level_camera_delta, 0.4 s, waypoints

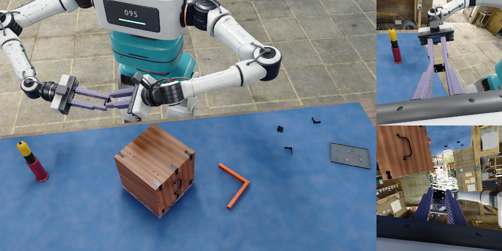R -283 834 775, 98 10 -18, 20 -33 92, 29. L -250 803 759, -80 49 35, 20 -33 92, 26. Base. Camera 1091, 0 78 63, 100 -1 0

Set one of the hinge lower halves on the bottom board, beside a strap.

R500500500500500500492 L489506504499501500500
